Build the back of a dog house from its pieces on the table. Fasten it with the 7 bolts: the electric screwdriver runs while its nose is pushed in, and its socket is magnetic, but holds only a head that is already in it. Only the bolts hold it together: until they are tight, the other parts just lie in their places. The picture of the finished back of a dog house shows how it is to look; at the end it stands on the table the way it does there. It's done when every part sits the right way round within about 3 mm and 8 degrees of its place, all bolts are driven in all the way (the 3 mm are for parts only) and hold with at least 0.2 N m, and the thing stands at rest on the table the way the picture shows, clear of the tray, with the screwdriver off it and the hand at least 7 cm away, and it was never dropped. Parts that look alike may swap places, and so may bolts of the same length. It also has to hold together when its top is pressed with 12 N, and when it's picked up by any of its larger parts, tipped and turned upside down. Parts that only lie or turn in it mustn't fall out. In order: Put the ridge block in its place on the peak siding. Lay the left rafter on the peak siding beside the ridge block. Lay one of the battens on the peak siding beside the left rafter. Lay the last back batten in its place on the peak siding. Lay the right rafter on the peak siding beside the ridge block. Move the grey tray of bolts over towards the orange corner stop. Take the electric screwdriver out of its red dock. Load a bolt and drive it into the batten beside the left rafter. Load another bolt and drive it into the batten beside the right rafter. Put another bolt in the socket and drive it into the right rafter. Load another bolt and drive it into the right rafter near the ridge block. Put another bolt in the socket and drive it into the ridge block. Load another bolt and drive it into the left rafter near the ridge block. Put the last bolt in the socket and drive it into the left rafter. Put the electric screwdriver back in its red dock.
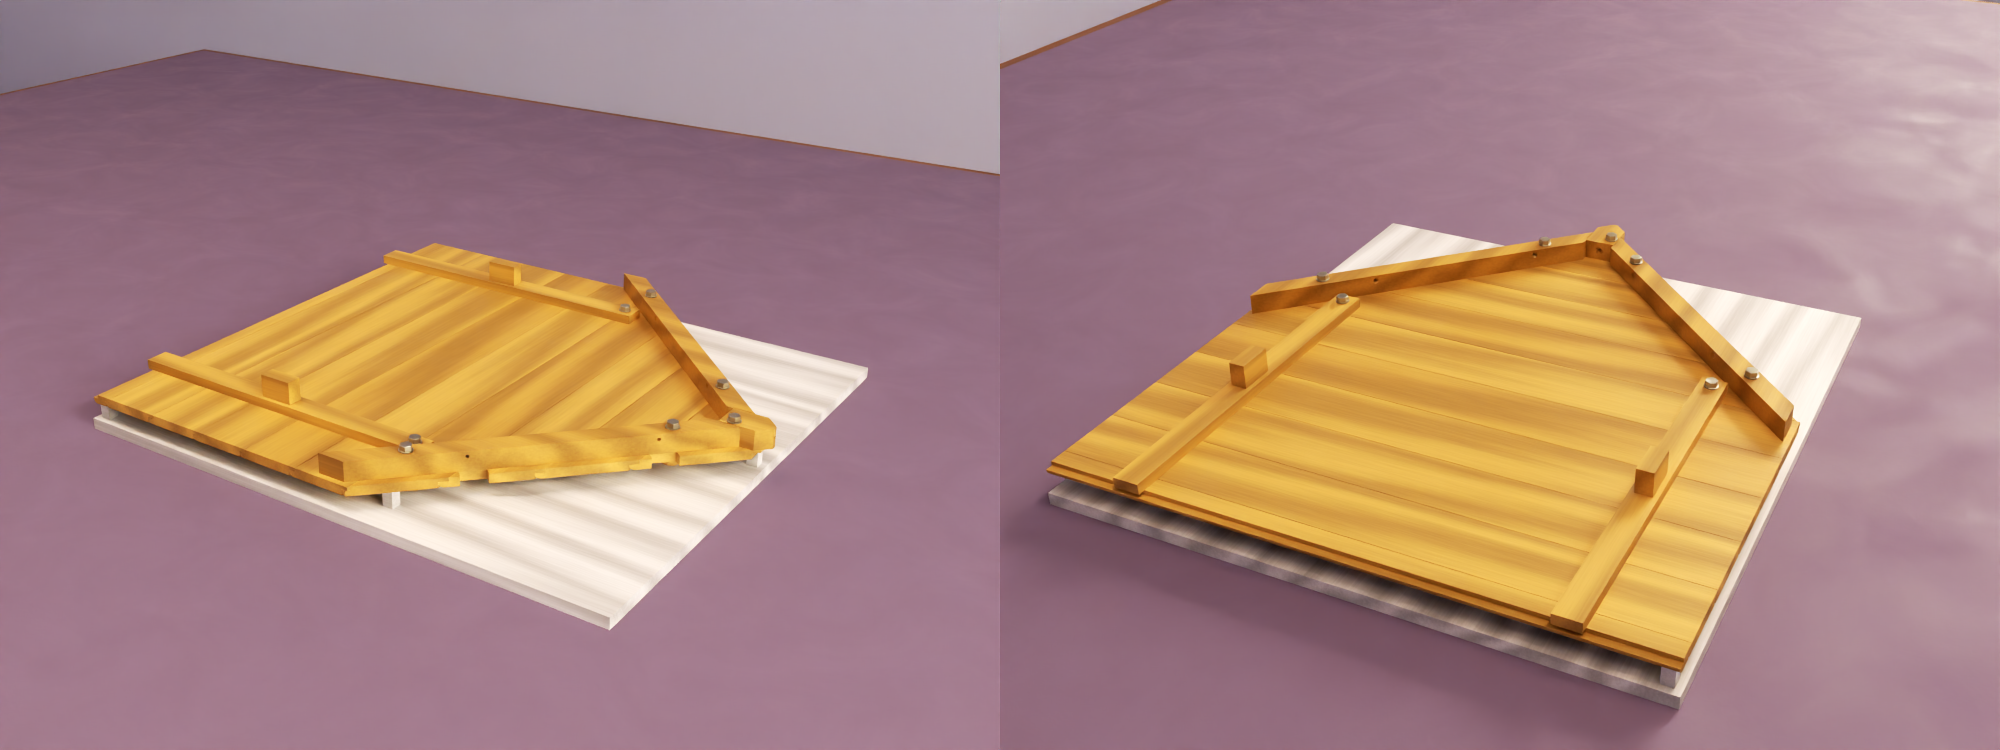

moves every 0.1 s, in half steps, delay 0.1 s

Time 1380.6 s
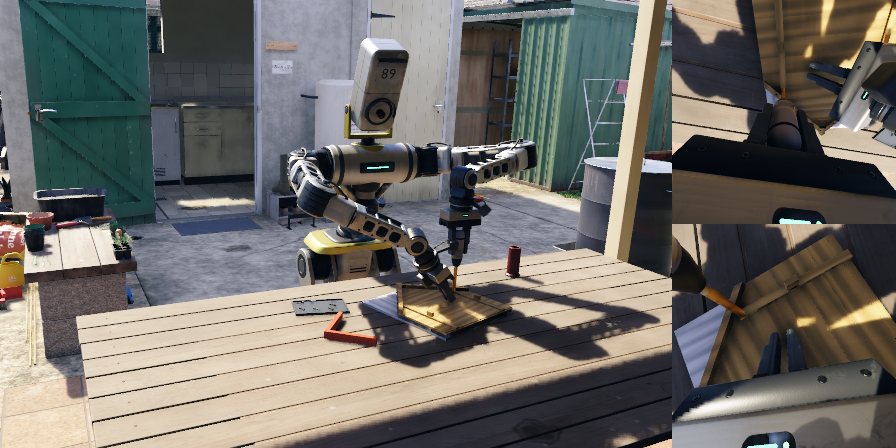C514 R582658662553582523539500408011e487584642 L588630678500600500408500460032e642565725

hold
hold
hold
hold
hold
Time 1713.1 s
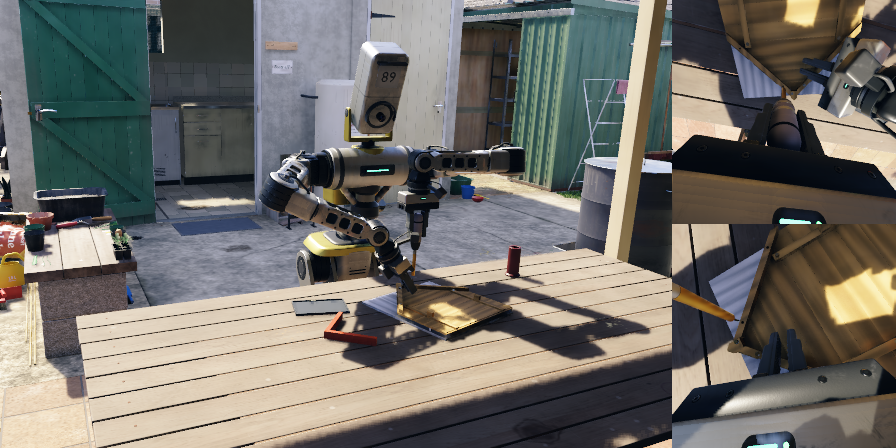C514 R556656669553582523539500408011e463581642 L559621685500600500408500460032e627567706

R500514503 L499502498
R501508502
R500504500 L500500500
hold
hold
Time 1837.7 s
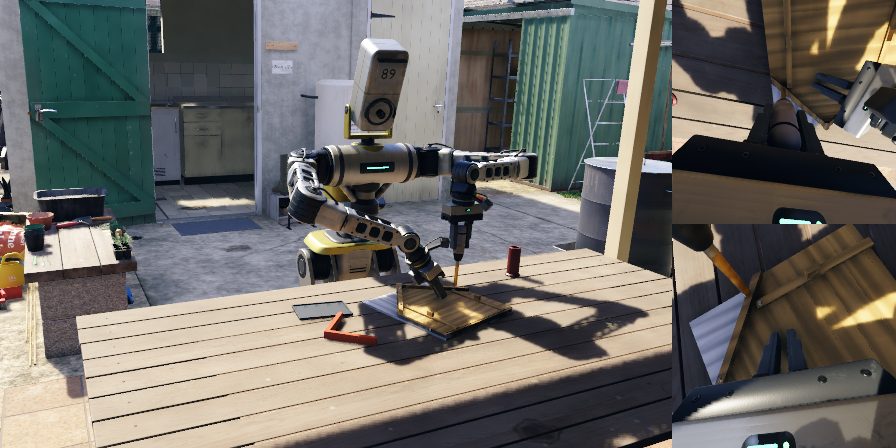C514 R577658668553581523539500408011e481588642 L590627682499600500408499460032e645574729

L502508499
L499510498
hold
hold
L499508498
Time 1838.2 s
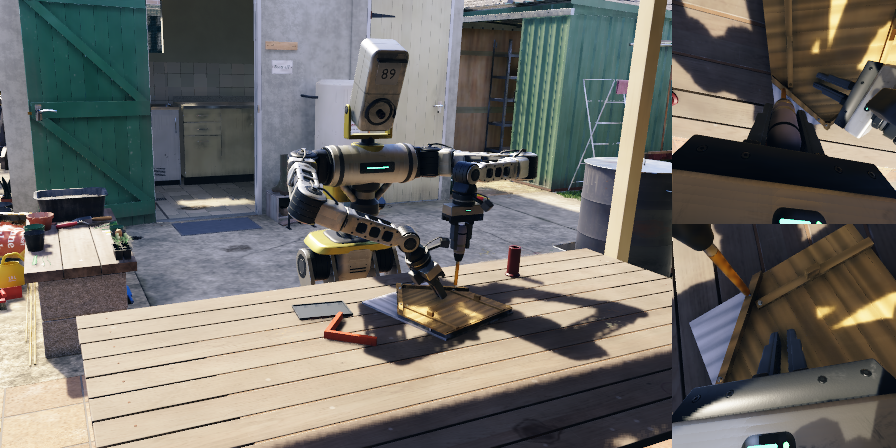C514 R577658668553581523539500408011e481588642 L590627682500600501408500460032e645574729

L498510501
hold
hold
L502510499
hold
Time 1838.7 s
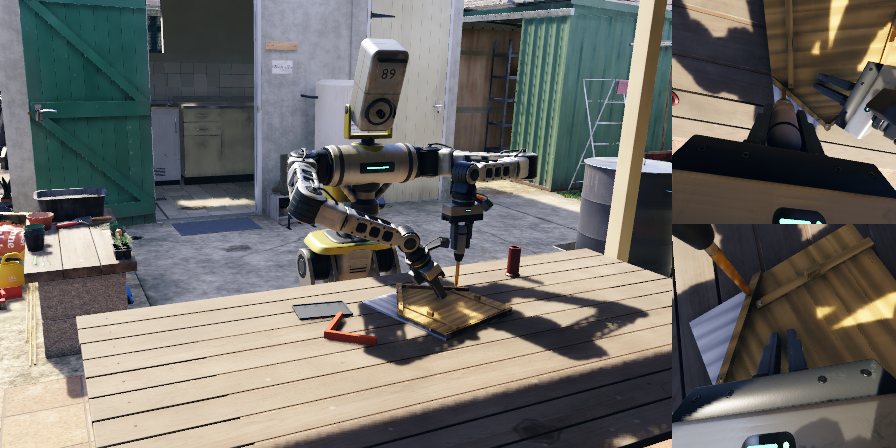C514 R577658668553581523539500408011e481588642 L590627682500600500408500460032e645574729

hold
hold
hold
hold
R500504500
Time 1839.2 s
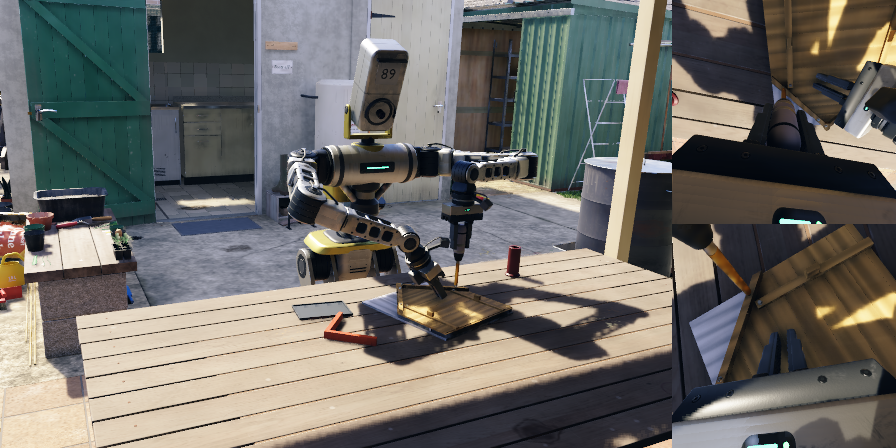C514 R577658668553581523539500408011e481588642 L590627682500600499408500460032e645574729

hold
hold
hold
L502514499
hold
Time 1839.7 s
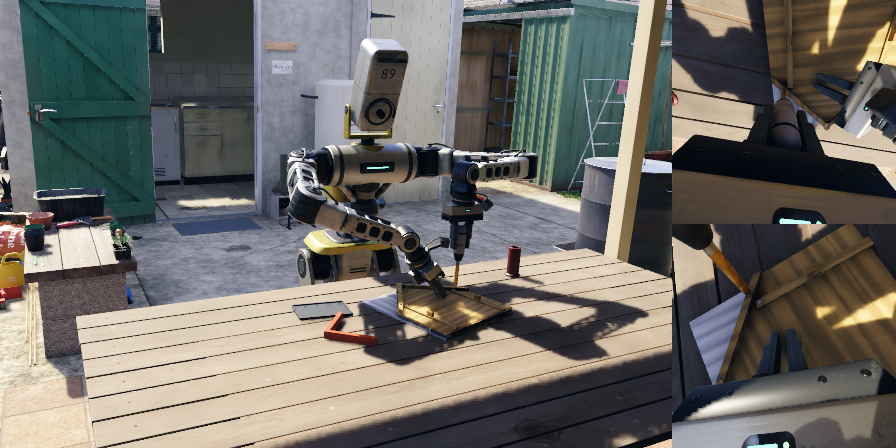C514 R577658668553581523539500408011e481588642 L590627682499600500408499460032e645574729

hold
hold
hold
hold
hold
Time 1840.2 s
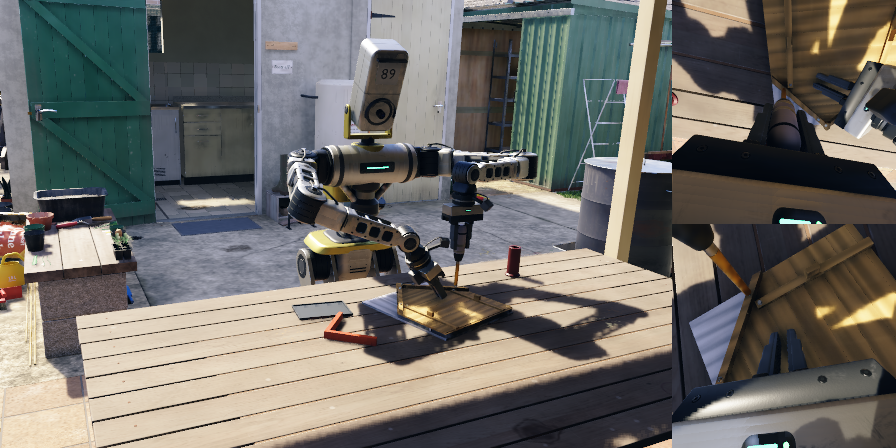C514 R577658668553581523539500408011e481588642 L590627682499600500408499460032e645574729

hold
hold
hold
hold
hold
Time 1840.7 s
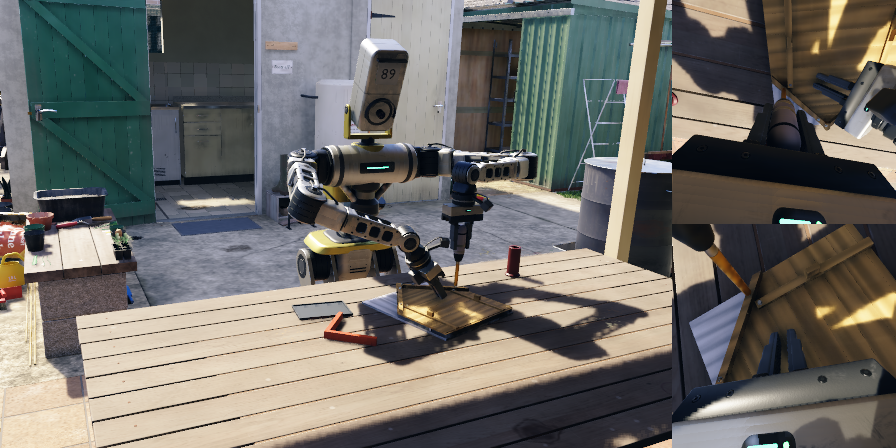C514 R577658668553581523539500408011e481588642 L590627682499600500408500460032e645574729

hold
hold
L500512500
hold
hold
